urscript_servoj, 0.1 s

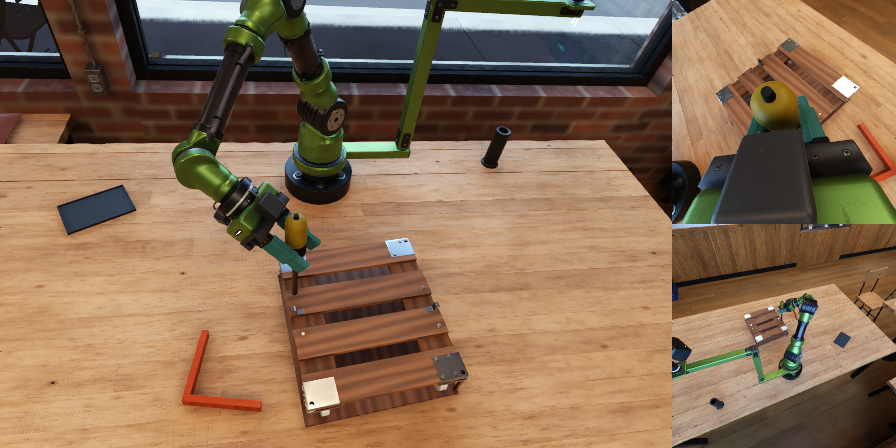R joints 52 20 19 108 27 86 -147, 397 -69 212, 37 74 -56, 89 -45 -1, 40. Camera 837 -120 778, -66 14 -74, 12 99 8
servoj([0.9100, 0.3488, 0.3316, 1.8883, 0.4710, 1.4962, -2.5736])
rq_move(146)

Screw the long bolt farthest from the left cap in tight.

servoj([0.8961, 0.3371, 0.3278, 1.8715, 0.4929, 1.4829, -2.5297])
rq_move(191)
